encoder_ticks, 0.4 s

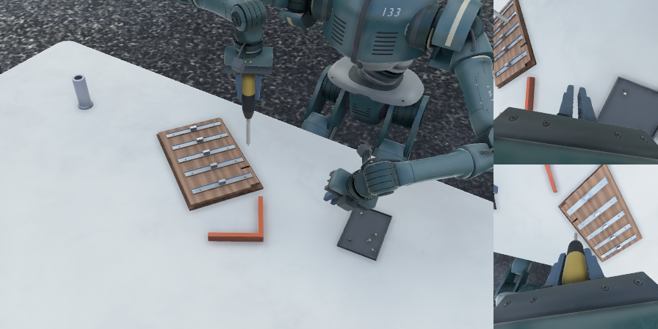R joints 103 44 -87 110 -77 98 37, 415 -167 991, -1 0 -100, 50 -87 0, 33. L joints 60 36 -64 83 -80 85 -127, 472 111 825, -24 -53 -81, -30 84 -46, 10. Torso joints 326. Base. Camera 1266 364 1692, -62 -39 -68, -54 84 1
3219,2554,1054,3298,1169,3159,2464,33,2736,2463,1324,2988,1142,3012,606,10,326,0,0,2048

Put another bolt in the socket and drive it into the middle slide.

3205,2663,1056,3327,1149,3171,2382,0,2805,2505,1259,3040,975,3064,337,10,326,0,0,2048
